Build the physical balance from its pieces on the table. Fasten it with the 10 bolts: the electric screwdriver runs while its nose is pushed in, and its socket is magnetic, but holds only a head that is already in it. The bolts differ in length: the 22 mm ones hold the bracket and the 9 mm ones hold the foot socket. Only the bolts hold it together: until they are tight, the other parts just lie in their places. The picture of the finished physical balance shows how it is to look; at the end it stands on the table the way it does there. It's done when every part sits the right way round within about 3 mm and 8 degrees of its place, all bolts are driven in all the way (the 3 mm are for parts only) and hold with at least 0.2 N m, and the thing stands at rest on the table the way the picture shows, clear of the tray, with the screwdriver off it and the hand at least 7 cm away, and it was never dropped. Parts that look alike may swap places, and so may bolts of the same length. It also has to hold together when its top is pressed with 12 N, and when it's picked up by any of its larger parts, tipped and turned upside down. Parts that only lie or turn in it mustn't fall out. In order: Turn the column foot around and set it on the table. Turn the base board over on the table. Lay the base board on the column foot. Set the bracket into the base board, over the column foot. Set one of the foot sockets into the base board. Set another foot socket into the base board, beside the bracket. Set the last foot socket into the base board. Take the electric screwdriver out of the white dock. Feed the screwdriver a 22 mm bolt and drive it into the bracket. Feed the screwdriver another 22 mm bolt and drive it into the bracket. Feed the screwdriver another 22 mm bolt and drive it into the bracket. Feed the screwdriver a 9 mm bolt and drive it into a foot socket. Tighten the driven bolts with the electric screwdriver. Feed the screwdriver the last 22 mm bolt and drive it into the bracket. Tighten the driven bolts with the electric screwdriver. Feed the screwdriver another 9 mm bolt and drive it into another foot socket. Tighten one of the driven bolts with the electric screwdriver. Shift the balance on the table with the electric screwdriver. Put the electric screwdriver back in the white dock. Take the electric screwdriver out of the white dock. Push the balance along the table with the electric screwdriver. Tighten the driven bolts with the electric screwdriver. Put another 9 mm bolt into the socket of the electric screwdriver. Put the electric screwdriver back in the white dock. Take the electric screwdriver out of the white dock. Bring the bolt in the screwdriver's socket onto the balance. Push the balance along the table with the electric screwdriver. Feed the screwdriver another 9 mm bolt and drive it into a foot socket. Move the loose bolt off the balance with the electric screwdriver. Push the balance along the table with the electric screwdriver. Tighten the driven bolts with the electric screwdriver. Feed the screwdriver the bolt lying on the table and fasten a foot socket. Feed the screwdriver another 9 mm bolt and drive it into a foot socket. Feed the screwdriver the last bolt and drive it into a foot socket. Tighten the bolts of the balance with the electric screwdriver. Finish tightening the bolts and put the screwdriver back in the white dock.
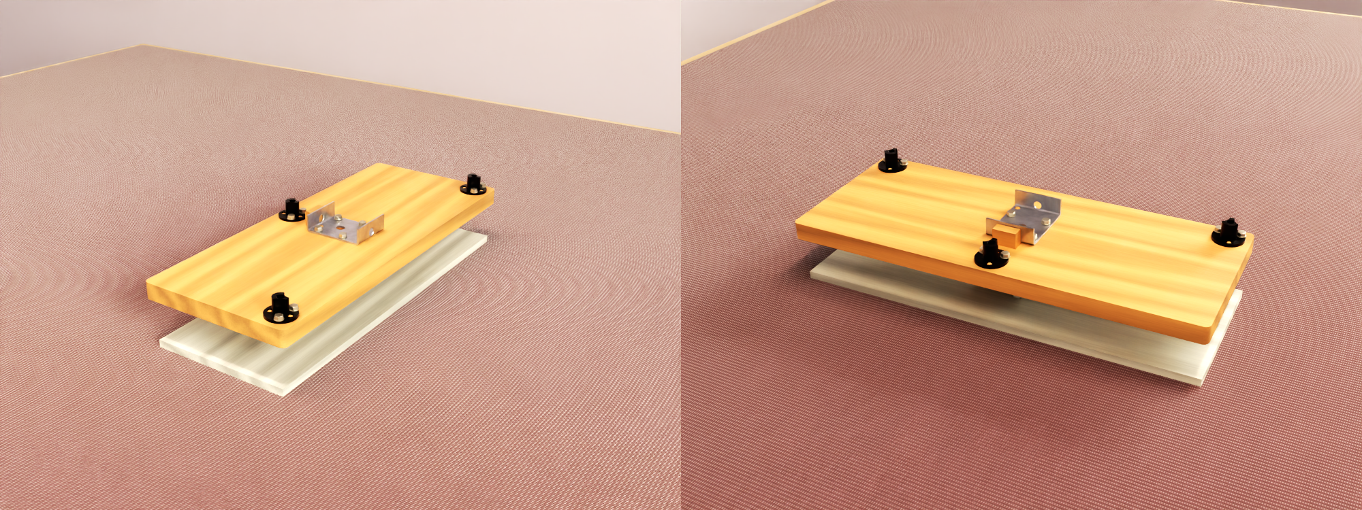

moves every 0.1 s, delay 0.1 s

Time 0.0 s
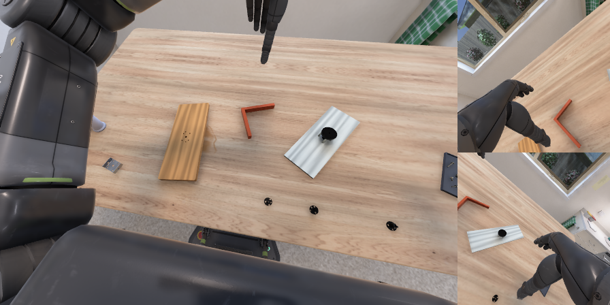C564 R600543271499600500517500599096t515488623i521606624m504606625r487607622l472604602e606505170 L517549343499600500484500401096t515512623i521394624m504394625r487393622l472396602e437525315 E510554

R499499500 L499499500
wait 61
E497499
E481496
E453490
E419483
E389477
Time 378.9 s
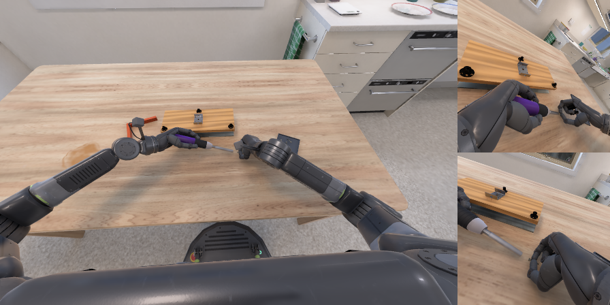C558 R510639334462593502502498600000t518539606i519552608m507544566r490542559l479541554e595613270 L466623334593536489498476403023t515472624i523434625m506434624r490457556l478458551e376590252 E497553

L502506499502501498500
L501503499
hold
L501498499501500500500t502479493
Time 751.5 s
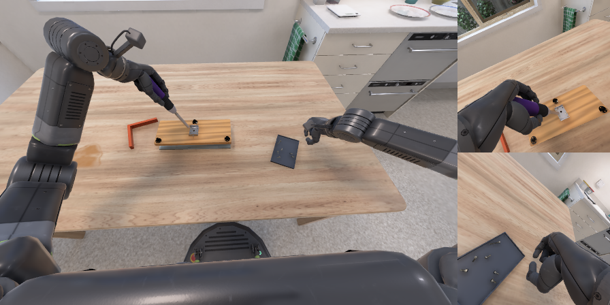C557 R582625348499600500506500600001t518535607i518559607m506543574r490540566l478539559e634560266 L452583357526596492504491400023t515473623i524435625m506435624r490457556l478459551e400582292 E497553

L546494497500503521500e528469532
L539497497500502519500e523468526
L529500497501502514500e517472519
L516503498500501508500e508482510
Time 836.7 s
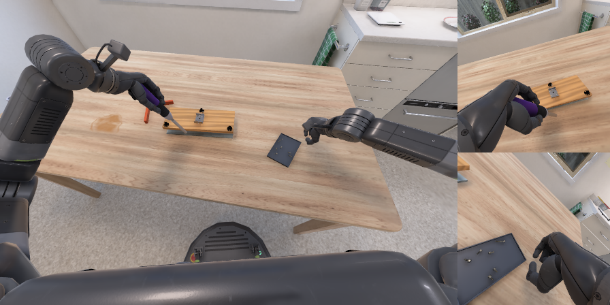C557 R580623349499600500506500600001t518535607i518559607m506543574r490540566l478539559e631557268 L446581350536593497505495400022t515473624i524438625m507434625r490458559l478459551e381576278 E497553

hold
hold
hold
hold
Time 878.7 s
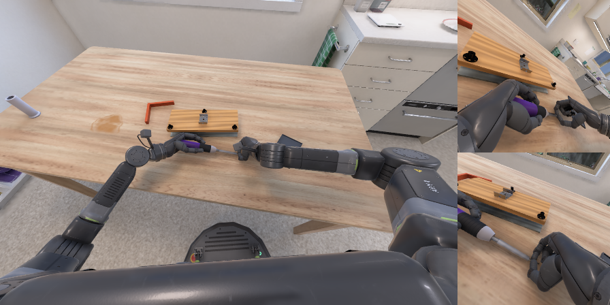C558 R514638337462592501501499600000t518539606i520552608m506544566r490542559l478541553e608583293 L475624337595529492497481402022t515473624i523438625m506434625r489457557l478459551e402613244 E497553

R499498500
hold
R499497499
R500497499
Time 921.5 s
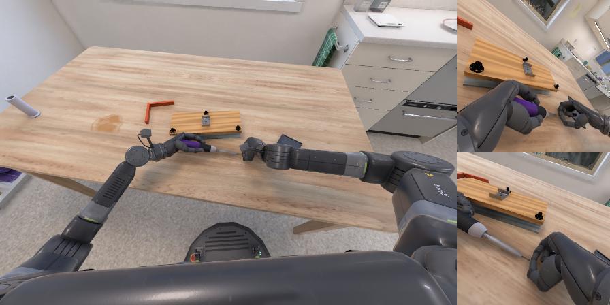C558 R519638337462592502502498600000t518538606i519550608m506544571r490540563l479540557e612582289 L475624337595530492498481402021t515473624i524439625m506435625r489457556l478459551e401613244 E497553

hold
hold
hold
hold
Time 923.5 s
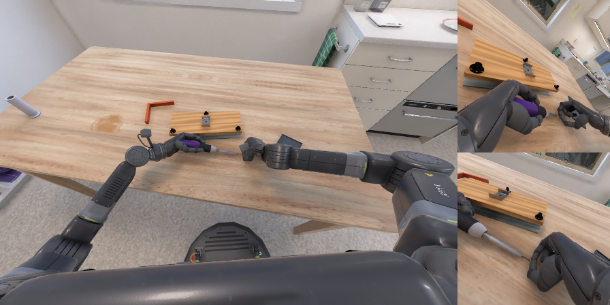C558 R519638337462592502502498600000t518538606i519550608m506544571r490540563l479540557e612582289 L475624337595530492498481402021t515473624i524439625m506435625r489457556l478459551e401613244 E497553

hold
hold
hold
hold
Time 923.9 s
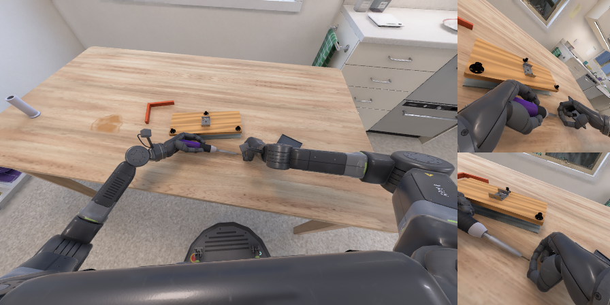C558 R519638337462592502502498600000t518538606i519550608m506544571r490540563l479540557e612582289 L475624337595530492498481402021t515473624i524439625m506435625r489457556l478459551e401613244 E497553

hold
hold
hold
hold
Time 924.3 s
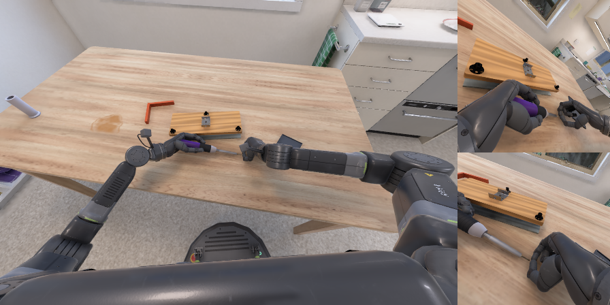C558 R519638337462592502502498600000t518538606i519550608m506544571r490540563l479540557e612582289 L475624337595530492498481402021t515473624i524439625m506435625r489457556l478459551e401613244 E497553

hold
hold
hold
hold
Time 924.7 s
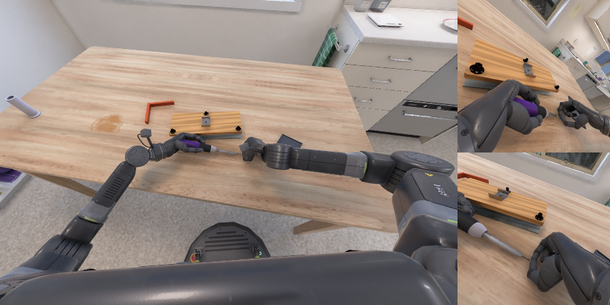C558 R519638337462592502502498600000t518538606i519550608m506544571r490540563l479540557e612582289 L475624337595530492498481402021t515473624i524439625m506435625r489457556l478459551e401613244 E497553

hold
hold
hold
hold
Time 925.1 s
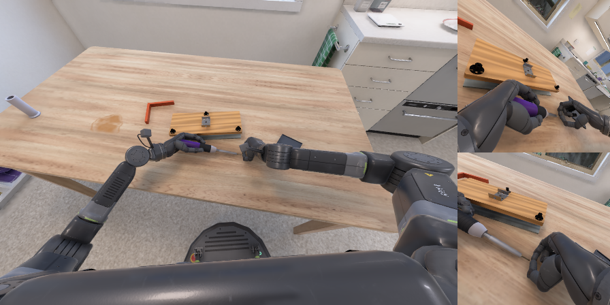C558 R519638337462592502502498600000t518538606i519550608m506544571r490540563l479540557e612582289 L475624337595530492498481402021t515473624i524439625m506435625r489457556l478459551e401613244 E497553

hold
hold
hold
hold
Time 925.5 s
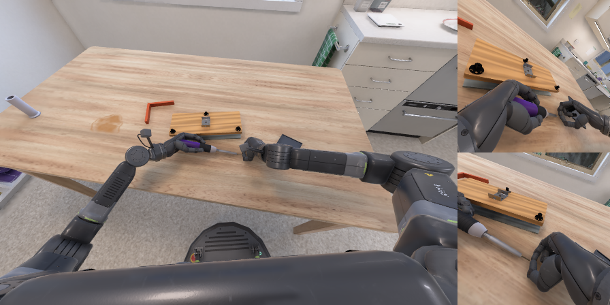C558 R519638337462592502502498600000t518538606i519550608m506544571r490540563l479540557e612582289 L475624337595530492498481402021t515473624i524439625m506435625r489457556l478459551e401613244 E497553

hold
R501498500 L500498499
R502497499 L500497498
R503493499i500501500m500500501r500500501l500500501 L500494497500500501500
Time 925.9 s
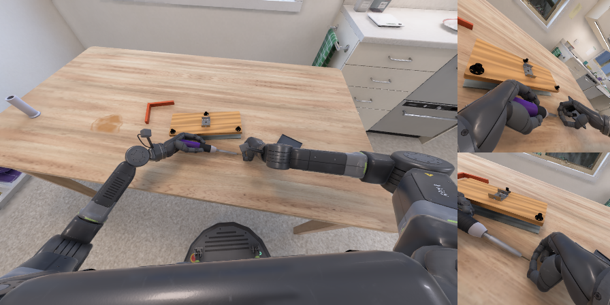C558 R519638337462592502502498600000t518538606i519550608m506544571r490540563l479540557e612582289 L475624337595530492498481402021t515473624i524439625m506435625r489457556l478459551e401613244 E497553

R504489499t499500500i499504500m500500502r500500502l500500502 L500490496500500502500
R509484500500500499500t499497500i499508500m500500502r500500502e508487500 L500482499501501504500
R515482501500500498500i499507500m500500502r500500502 L500475502501501506500
R524482503500500496500m500500502l500499501 L500467506501501509500
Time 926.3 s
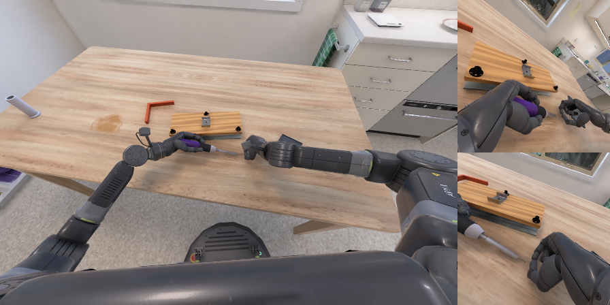C558 R521634337462593502502498600000t518538606i519554608m506544572r490540565l479540559e614579289 L475621337594532492498481402021t515473624i524439625m506435625r489457556l478459551e399611244 E497553

R533484505499501494500 L502461508501501511500
R543487507499501493500 L503457511502502513500
R550490508499501491500e523475481 L505455511502502515500
R553492508499501491500 L506454510503502516500
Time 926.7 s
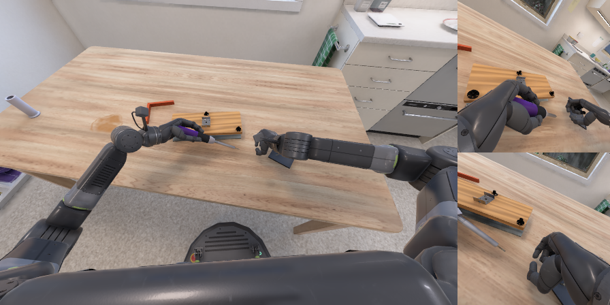C558 R534628339469595502503499600001t517536606i518559608m507544574r490540566l479539560e621571285 L476607340588546491499483402021t515473624i524439625m506435625r489457556l478459551e396605254 E497553

R553492508499501491500 L507454510503502516500
R554493508499501490500 L506456513503502518500
R553493508500501490500 L506458516503502520500
R552494508499501490500 L506462522503502523500
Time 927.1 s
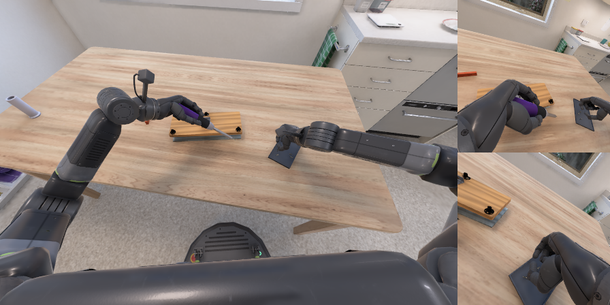C558 R558626343484599501504500600001t517536606i518559608m507544574r490540566l479539560e631562274 L478589346572568491500486401021t515473624i524439625m506435625r489457556l478459551e398591277 E497553

R550495507499501491500 L506467526503503526500
R543494507499501492500 L507472530504503529500
R534495506500501493500 L507478531505503530500t502476492
R524496504500500495500 L508483530505503529500
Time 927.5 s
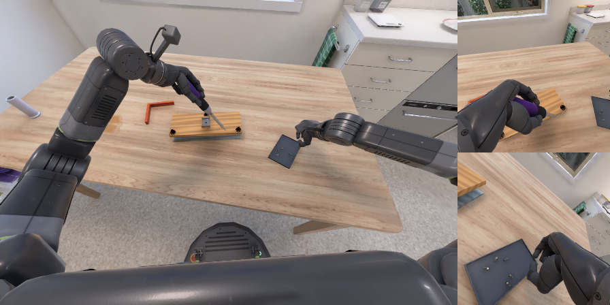C558 R576624346494600500505500600001t517536606i518559608m507544574r490540566l479539560e634558268 L479579356547588491501490401021t515473624i524439625m506435625r490457556l478459551e405577292 E497553

R515497502500500497500 L509487528504503527500
R508497500 L508492523504503523500
R502498499 L506497517503502518500
L503502510502501512500
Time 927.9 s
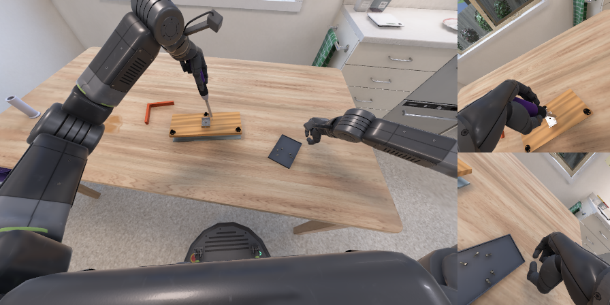C558 R583623350499600500506500600001t517536606i518559608m507544574r490540566l479539560e634556268 L481573370511599494499494400021t515473624i524439625m506435625r490457556l478459551e418561307 E497553

L502502506502501507500
L500502502
L500501500501500501500
hold
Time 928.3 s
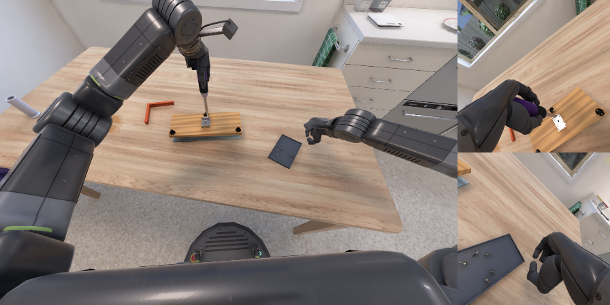C558 R586626346499600500506500600001t517536606i518559608m507544574r490540566l479539560e636559264 L484578370498600496498496400021t515473624i524439625m506435625r490457556l478459551e424561306 E497553

hold
hold
hold
hold
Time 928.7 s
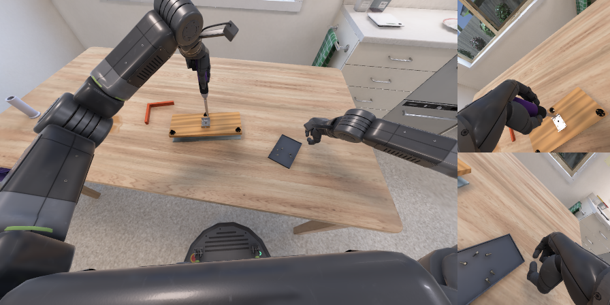C558 R586626346499600500506500600001t517536606i518559608m507544574r490540566l479539560e636559264 L484578370498600496498496400021t515473624i524439625m506435625r490457556l478459551e425561306 E497553

hold
hold
hold
hold
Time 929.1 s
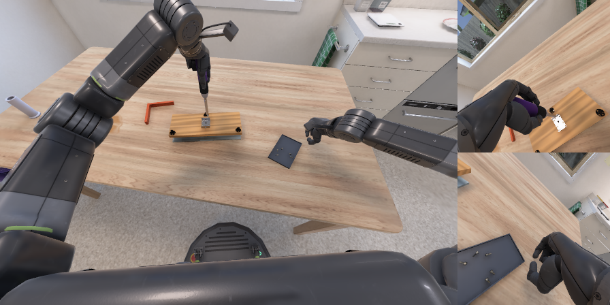C558 R586626346499600500506500600001t517536606i518559608m507544574r490540566l479539560e636559264 L484578370498600496498496400021t515473624i524439625m506435625r490457556l478459551e425561306 E497553

Lm500512495
hold
hold
Lm499511495
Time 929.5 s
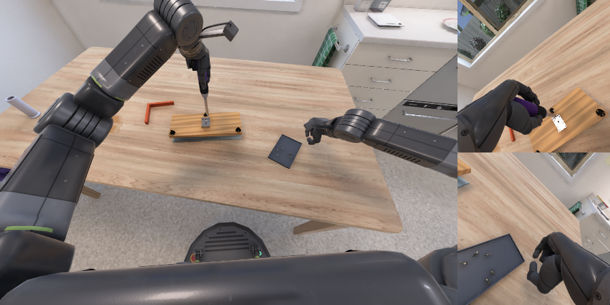C558 R586626346499600500506500600001t517536606i518559608m507544574r490540566l479539560e636559264 L484578370498600496498496400021t515473624i524439625m507435625r490457556l478459551e425561306 E497553

hold
hold
hold
hold
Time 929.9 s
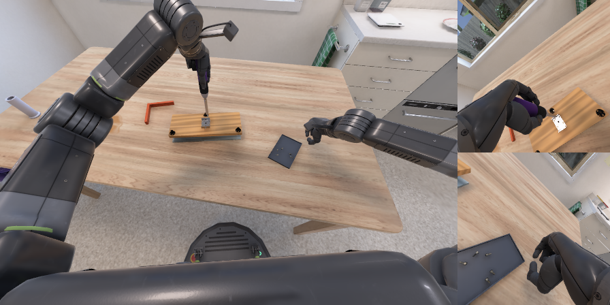C558 R586626346499600500506500600001t517536606i518559608m507544574r490540566l479539560e636559264 L484578370498600496498496400021t515473624i524439625m506435624r490457556l478459551e425561306 E497553

hold
hold
hold
hold
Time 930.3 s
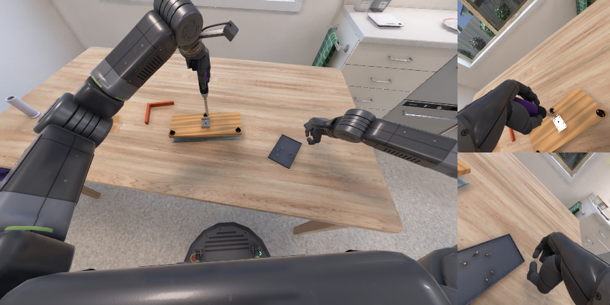C558 R586626346499600500506500600001t517536606i518559608m507544574r490540566l479539560e636559264 L484578370498600496498496400021t515473624i524439625m506435624r490457556l478459551e425561306 E497553

hold
hold
hold
hold
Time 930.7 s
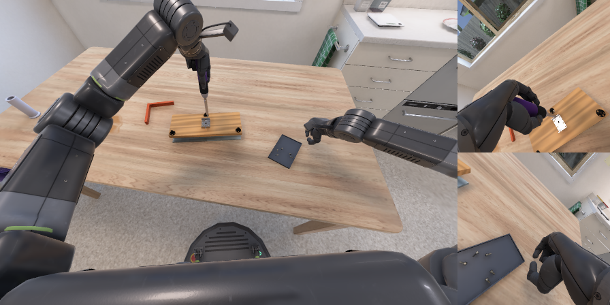C558 R586626346499600500506500600001t517536606i518559608m507544574r490540566l479539560e636559264 L484578370498600496498496400021t515473624i524439625m506435624r490457556l478459551e425561306 E497553

hold
hold
hold
hold
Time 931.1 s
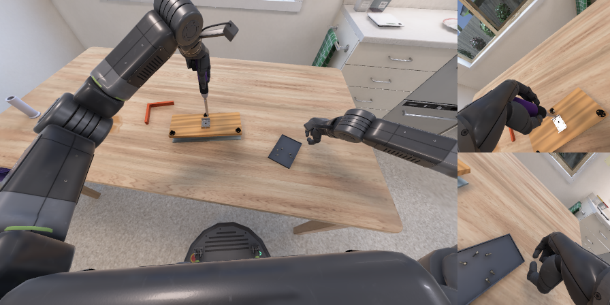C558 R586626346499600500506500600001t517536606i518559608m507544574r490540566l479539560e636559264 L484578370498600496498496400021t515473624i524439625m506435624r490457556l478459551e425561306 E497553

hold
hold
hold
hold
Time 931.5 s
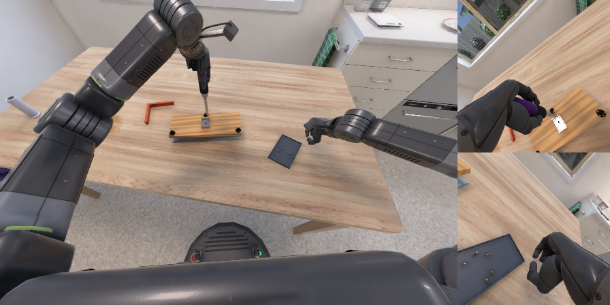C558 R586626346499600500506500600001t517536606i518559608m507544574r490540566l479539560e636559264 L484578370498600496498496400021t515473624i524439625m506435624r490457556l478459551e425561306 E497553

hold
hold
hold
hold
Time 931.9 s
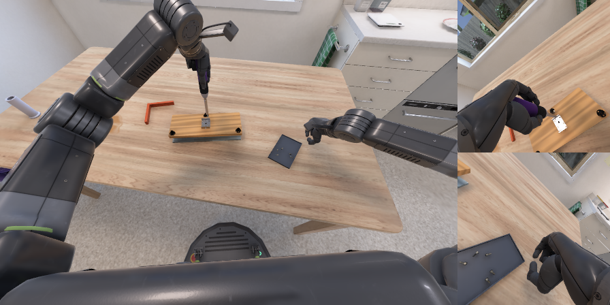C558 R586626346499600500506500600001t517536606i518559608m507544574r490540566l479539560e636559264 L484578370498600496498496400021t515473624i524439625m506435624r490457556l478459551e425561306 E497553

hold
hold
hold
hold
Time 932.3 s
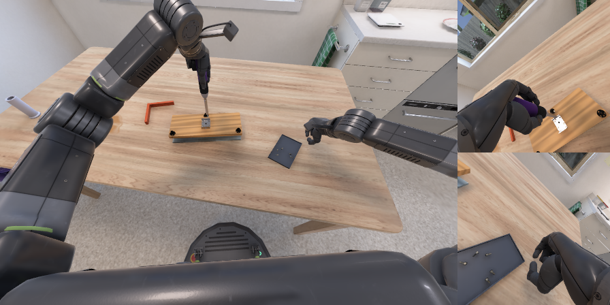C558 R586626346499600500506500600001t517536606i518559608m507544574r490540566l479539560e636559264 L484578370498600496498496400021t515473624i524439625m506435624r490457556l478459551e425561306 E497553

hold
hold
hold
hold
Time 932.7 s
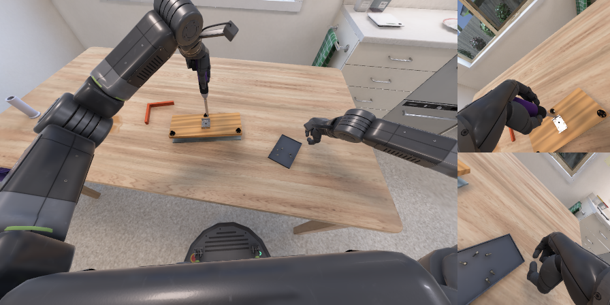C558 R586626346499600500506500600001t517536606i518559608m507544574r490540566l479539560e636559264 L484578370498600496498496400021t515473624i524439625m506435624r490457556l478459551e425561306 E497553

hold
hold
hold
hold
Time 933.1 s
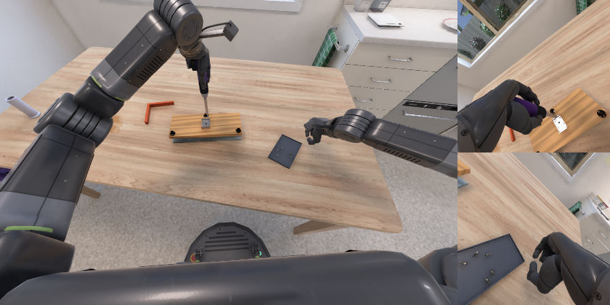C558 R586626346499600500506500600001t517536606i518559608m507544574r490540566l479539560e636559264 L484578370498600496498496400021t515473624i524439625m506435624r490457556l478459551e425561306 E497553

hold
hold
hold
hold
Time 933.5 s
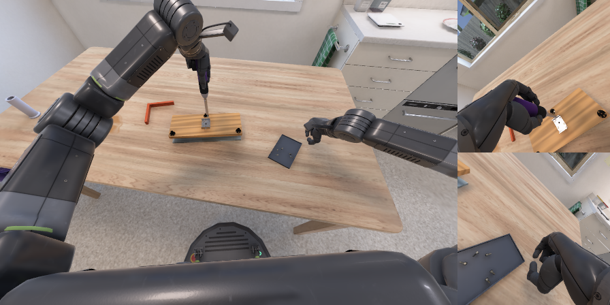C558 R586626346499600500506500600001t517536606i518559608m507544574r490540566l479539560e636559264 L484578370498600496498496400021t515473624i524439625m506435624r490457556l478459551e425561306 E497553

hold
hold
hold
hold
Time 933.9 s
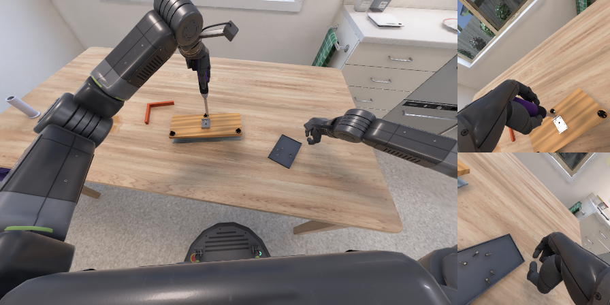C558 R586626346499600500506500600001t517536606i518559608m507544574r490540566l479539560e636559264 L484578370498600496498496400021t515473624i524439625m506435624r490457556l478459551e425561306 E497553

hold
hold
hold
L499499498i498509497
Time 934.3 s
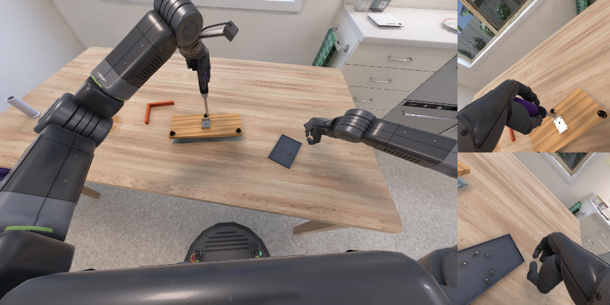C558 R586626346499600500506500600001t517536606i518559608m507544574r490540566l479539560e636559264 L484578370498600496498496400021t515473624i524439625m506435624r490457556l478459551e425561306 E497553

L500500496
L500501494
L501502493
L500504494
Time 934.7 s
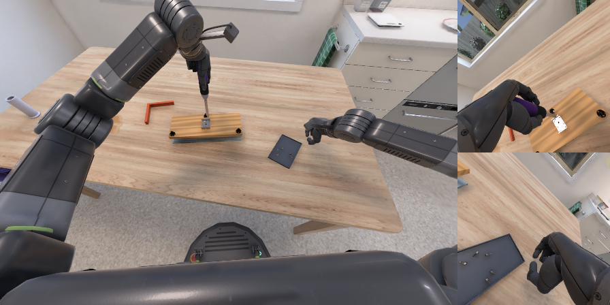C558 R583623350499600500506500600001t517536606i518559608m507544574r490540566l479539560e634556268 L482576373498600497498497400021t515473624i523439625m506435624r490457556l478459551e422559309 E497553

L500505496
L499504498
L499502498
L499500499
